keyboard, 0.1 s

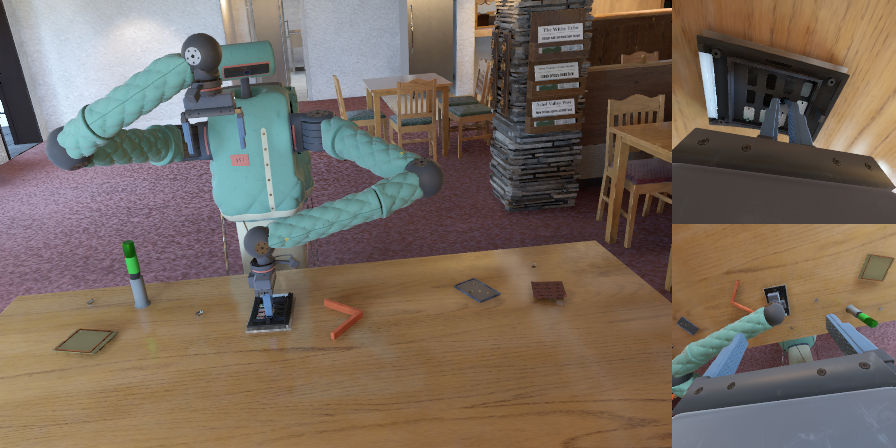R -305 299 1255, 0 100 0, -100 0 -6, 110. L -252 797 1331, 0 100 0, 0 0 -100, 14. Base. Camera 828, -3 38 92, 100 8 0

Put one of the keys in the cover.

L> a1 f1 x4
